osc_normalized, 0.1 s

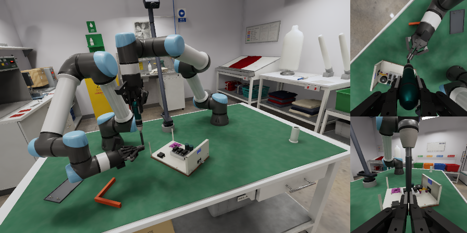R 456 -250 927, -34 94 -6, 94 34 0, 2. L 448 -229 1128, 1 -2 -100, -65 -76 1, 30. Camera 1167 -251 1360, -89 24 -38, 29 95 -8

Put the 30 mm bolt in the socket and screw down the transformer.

[0.000, 0.000, 0.000, 0.000, 0.000, 0.000, 1.00, -0.003, -0.003, 0.000, 0.001, -0.003, 0.044, 0.53]
